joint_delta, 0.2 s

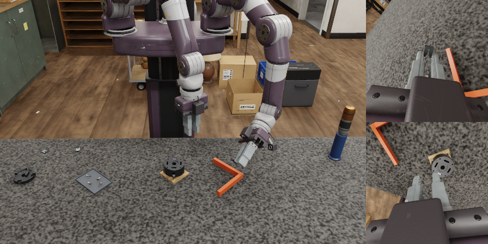R joints -34 67 -11 94 2 28 -1, 444 76 202, 0 2 -100, 54 -84 -2, 20. L joints 30 74 34 70 -69 -63 -43, 507 233 114, 70 -55 -46, -69 -37 -62, 13. Torso joints 863. Base. Camera 1277 28 748, -85 2 -53, 2 100 0

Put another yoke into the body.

R493505495478489524582500 L496554471478395414628487 B500500500
